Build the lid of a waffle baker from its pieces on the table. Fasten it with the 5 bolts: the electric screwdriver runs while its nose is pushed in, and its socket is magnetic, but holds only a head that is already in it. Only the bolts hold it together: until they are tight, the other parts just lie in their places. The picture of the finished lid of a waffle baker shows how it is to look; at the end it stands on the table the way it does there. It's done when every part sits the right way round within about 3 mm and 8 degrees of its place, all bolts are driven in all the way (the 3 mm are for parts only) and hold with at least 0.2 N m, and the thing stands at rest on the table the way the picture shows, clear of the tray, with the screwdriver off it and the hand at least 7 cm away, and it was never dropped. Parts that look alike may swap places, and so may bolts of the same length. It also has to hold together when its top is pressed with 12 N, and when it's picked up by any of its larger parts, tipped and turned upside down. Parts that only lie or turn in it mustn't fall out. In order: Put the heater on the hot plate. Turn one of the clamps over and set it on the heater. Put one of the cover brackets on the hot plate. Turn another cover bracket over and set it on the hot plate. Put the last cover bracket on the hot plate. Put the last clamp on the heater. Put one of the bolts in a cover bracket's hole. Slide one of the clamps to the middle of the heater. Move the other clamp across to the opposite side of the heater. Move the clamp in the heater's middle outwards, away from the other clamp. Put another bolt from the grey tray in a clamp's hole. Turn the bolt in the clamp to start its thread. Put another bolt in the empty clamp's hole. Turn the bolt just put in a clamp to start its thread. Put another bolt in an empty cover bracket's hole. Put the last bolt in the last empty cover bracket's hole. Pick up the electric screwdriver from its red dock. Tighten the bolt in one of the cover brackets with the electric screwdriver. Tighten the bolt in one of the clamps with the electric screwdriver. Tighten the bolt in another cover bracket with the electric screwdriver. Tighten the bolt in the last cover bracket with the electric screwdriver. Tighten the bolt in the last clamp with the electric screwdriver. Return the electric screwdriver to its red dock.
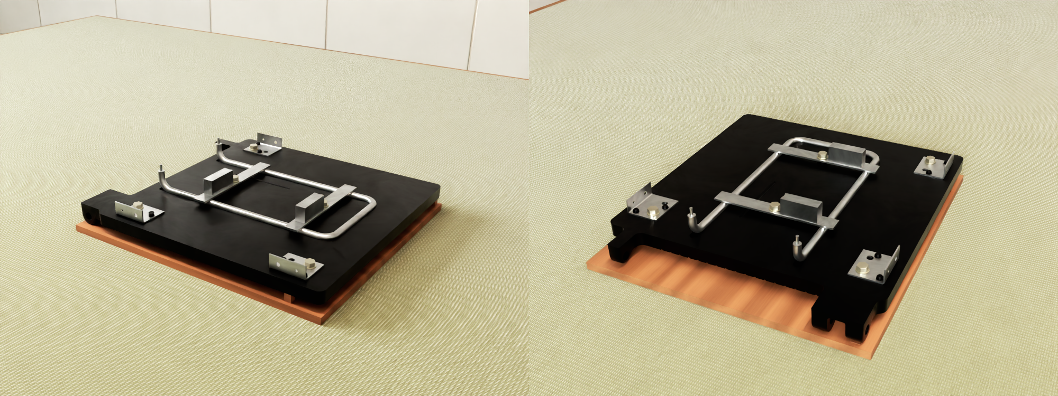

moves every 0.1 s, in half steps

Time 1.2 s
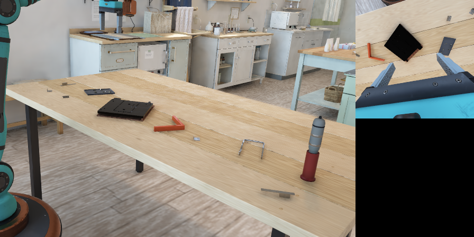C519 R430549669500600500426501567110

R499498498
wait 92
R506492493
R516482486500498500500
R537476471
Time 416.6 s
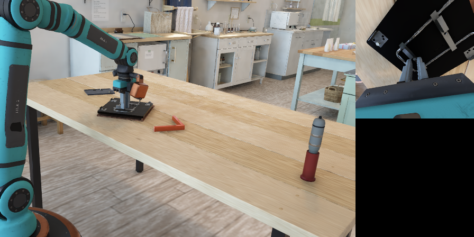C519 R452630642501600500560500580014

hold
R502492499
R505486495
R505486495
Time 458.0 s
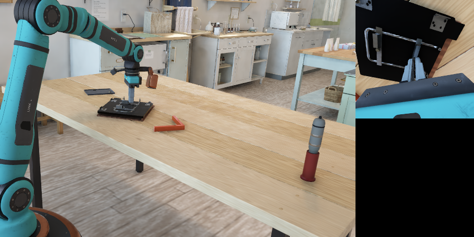C519 R456630666500600500467500594006

hold
hold
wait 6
R501500496500524500500
R502500494500562500500
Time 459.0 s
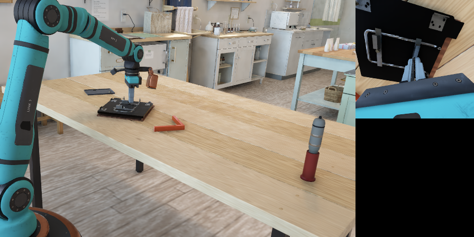C519 R456630666500600500474500596006

R500502492500596500500
R498500491500610500500
R498500491500614500500
R498500493500614500500
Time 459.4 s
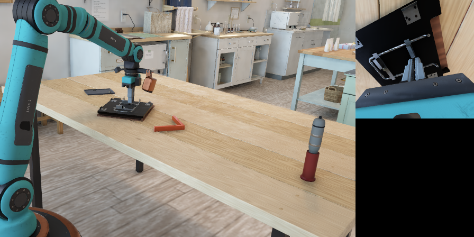C519 R456630664500600500538500593006

R497500495500590500500
R499498498500552500500
R499498498500520500500
R500498500500504500508
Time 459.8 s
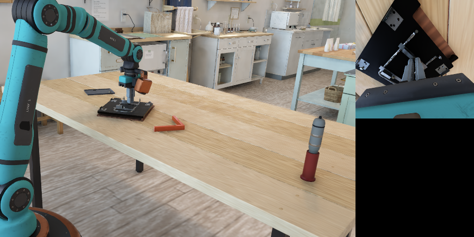C519 R456630664500600500565500576007

hold
hold
R501496498500476500500
R502496501500438500500
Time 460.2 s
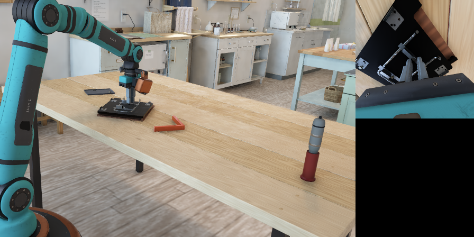C519 R456630664500600500559500580014

R503496503500406500500
R503496505500390500500
R501496504500386500500
R499496504500386500500
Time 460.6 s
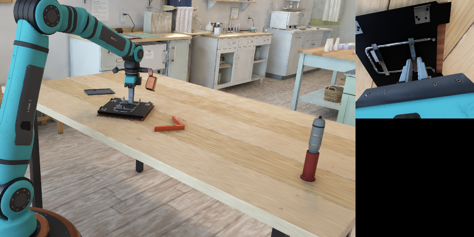C519 R456630665500600499498501600014

R497498503500410500500
R498498501500448500493
hold
hold
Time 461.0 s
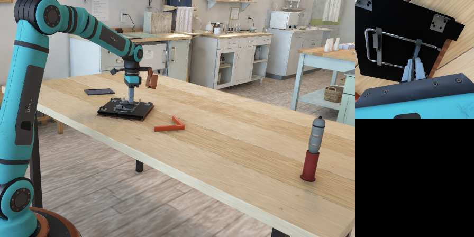C519 R456630666500600499466501594006

R501496498502500501497
hold
hold
hold
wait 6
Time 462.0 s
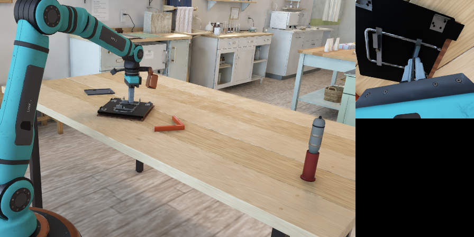C519 R456630666500600500466500594006

R501498498500516500500
R500500494500552500500
R500500492500586500500
R500502492500606500500
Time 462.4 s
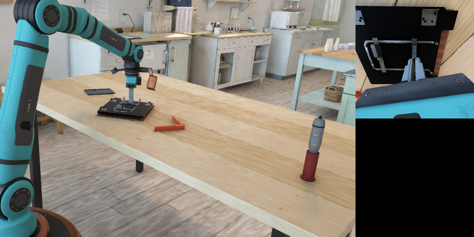C519 R456630665500600500499500600006

R498502491500612500500
R496500491500614500500
R496500491498600499500
R497500495498564499500
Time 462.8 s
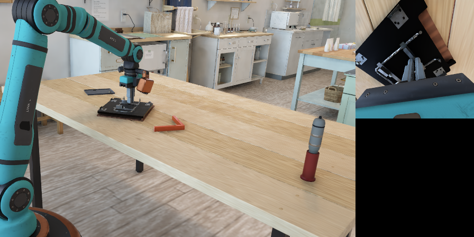C519 R456630664500600500560500580006

hold
R499498498500506500500
R501500498500500500508
hold
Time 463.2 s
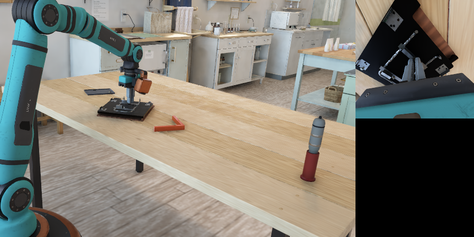C519 R456630664500600500565500576014

hold
hold
R499496498500486500500
R500494500500450500500
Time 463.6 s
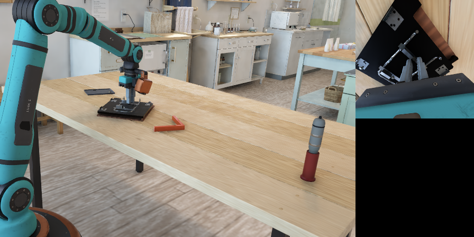C519 R456630664500600499562500579014

R501494502500414500500
R503496505500392500500
R503496505500388500500
R501498504500386500500
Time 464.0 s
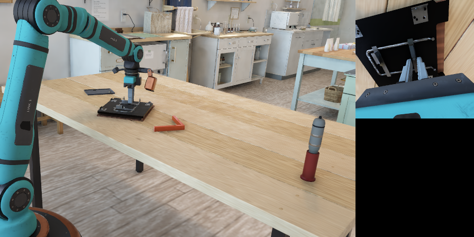C519 R456630665500600499503501600014

R501496504502400501500
R499498502502436501500
R500496500502472501493
R499498498500494500500
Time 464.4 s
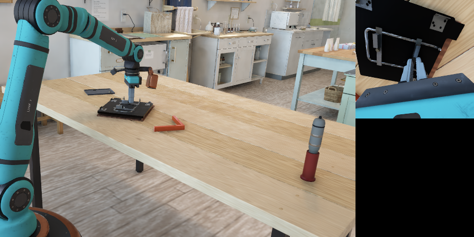C519 R456630666500600500466500594007

hold
R499498498500502500497
hold
hold
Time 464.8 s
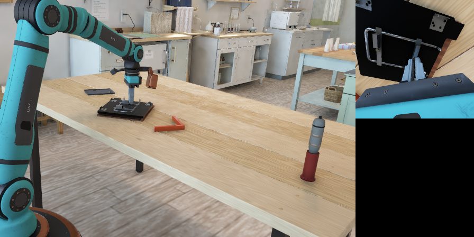C519 R456630666500600500467500594006

hold
hold
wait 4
R501498498500508500500
R501500496500542500500
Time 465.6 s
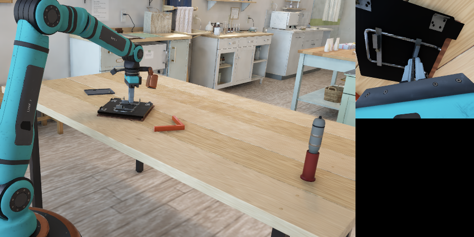C519 R456630666500600500470501595006

R500502494500578500500
R500502492500604500500
R499502489500612500500
R498502491500616500500
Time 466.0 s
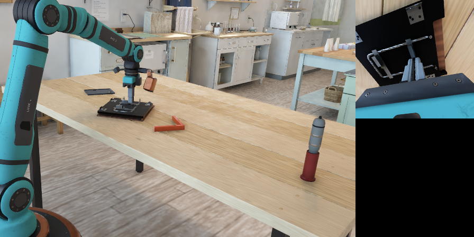C519 R456630665500600500529500596006

R498502491500606500500
R497500495500572500500
hold
R501500498500510500500
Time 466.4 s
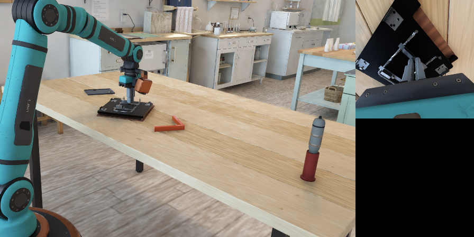C519 R456630664500600500565500576006

R501500498500502500508
hold
hold
hold
